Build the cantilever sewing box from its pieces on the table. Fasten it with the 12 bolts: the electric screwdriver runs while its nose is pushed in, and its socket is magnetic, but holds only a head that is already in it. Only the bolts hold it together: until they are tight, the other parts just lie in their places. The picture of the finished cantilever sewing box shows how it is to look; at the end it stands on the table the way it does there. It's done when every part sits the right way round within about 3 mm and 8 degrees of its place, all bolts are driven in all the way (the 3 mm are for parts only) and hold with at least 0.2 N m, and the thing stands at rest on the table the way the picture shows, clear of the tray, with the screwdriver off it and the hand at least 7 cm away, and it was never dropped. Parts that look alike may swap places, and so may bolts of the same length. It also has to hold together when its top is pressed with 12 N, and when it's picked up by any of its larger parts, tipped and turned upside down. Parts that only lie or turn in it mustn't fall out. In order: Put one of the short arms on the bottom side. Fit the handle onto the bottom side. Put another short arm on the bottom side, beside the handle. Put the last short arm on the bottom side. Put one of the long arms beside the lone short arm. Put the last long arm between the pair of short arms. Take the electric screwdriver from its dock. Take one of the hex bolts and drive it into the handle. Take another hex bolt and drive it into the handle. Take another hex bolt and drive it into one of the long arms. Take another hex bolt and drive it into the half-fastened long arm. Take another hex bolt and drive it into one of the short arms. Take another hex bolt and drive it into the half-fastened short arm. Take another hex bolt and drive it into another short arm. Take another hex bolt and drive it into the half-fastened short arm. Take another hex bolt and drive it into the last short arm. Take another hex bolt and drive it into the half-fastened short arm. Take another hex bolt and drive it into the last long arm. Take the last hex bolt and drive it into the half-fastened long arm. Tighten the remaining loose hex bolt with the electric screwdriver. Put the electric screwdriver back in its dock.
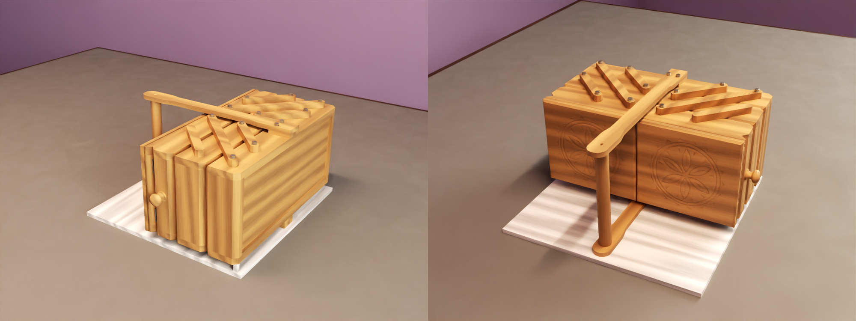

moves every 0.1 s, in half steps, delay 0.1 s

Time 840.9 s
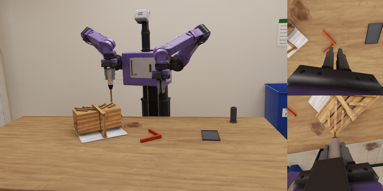C513 R443570675500600500401500514035e399497745 L522584622500600500591500459014e588503666

hold
hold
R500502500
hold
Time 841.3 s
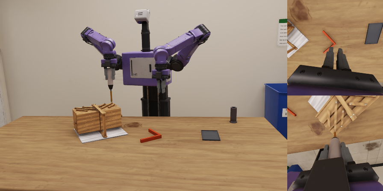C513 R443570675500600499401500514035e399497745 L522584622500600500591500459014e588503666

R500506500
R500508500
R498510499
R497510501
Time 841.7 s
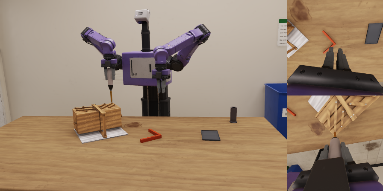C513 R443571675500600500401500514035e399497745 L522584622500600500591500459014e588503666

hold
hold
hold
R500506500
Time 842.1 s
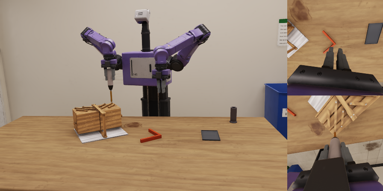C513 R442571675500600499401500514035e399497745 L522584622500600500591500459014e588503666

hold
hold
hold
hold
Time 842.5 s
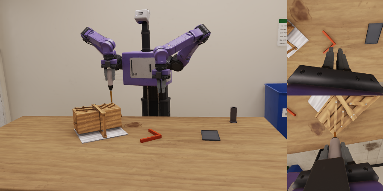C513 R442571675500600499401500514035e399497745 L522584622500600500591500459014e588503666

hold
hold
hold
hold
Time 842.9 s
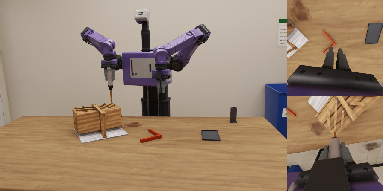C513 R442571675500600500401500514035e399497745 L522584622500600500591500459014e588503666

hold
hold
hold
hold
